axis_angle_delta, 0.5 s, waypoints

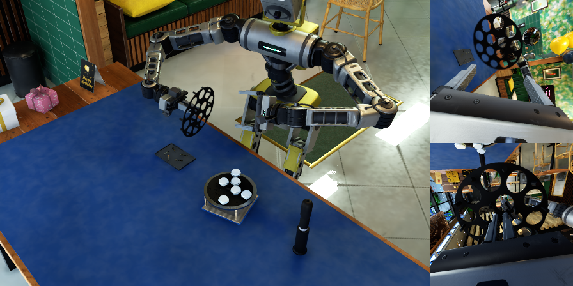R 454 -113 299, -1 100 -9, -99 -2 -15, 9. L 413 53 346, 0 -97 -25, -50 -22 84, 104. Base. Camera 1542 732 1280, -63 -44 -64, -57 82 -1

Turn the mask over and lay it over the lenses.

right position: -0.6 8.8 4.6; rotation: 0.78 0.63 0.01 22.7; gripper: 0.0
left position: 0.0 0.0 0.0
base: 0.0 0.0 0.0
